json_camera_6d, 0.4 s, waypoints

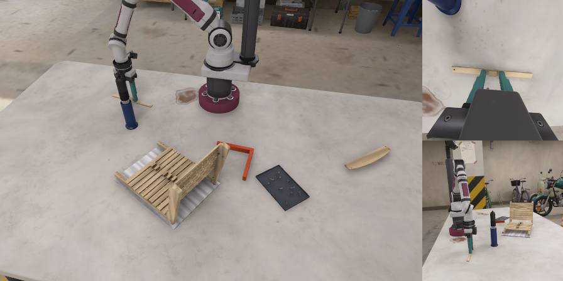R -335 -180 1246, 1 71 71, -91 -28 30, 30. Camera 765, -1 -71 -70
{"arm": {"position": [-0.335, -0.180, 1.246], "rotation": [-0.405, 0.649, -0.644, -0.914, -0.277, 0.297], "gripper": 0.030}}

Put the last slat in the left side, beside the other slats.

{"arm": {"position": [-0.335, -0.180, 1.246], "rotation": [-0.395, 0.653, -0.646, -0.919, -0.271, 0.288], "gripper": 0.014}}
